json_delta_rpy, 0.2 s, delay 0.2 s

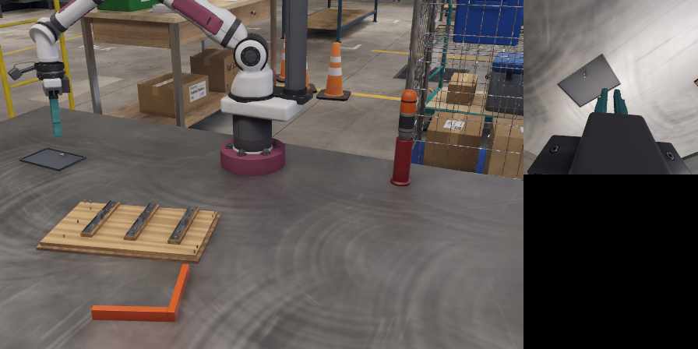R 219 -447 856, 8 2 -100, 64 77 7, 10. Camera 1176 582 1318, -82 -39 -41, -42 91 -1

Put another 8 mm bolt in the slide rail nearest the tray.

{"arm": {"position": {"x": -12.9, "y": -20.1, "z": -23.1}, "rotation": {"roll": 1.3, "pitch": -0.1, "yaw": -13.8}}}
